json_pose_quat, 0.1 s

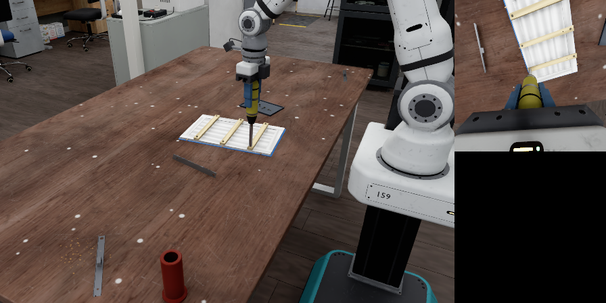R 16 -445 169, 0 0 -100, -99 12 0, 34. Base. Camera 968 -45 603, -77 -39 -51, -45 89 0
{"arm": {"position": [0.016, -0.445, 0.169], "rotation": [0.001, -0.663, 0.749, 0.000], "gripper": 0.034}, "base": [0.000, 0.000, 0.000]}

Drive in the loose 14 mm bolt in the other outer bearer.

{"arm": {"position": [0.016, -0.444, 0.165], "rotation": [-0.001, -0.662, 0.749, 0.000], "gripper": 0.001}}
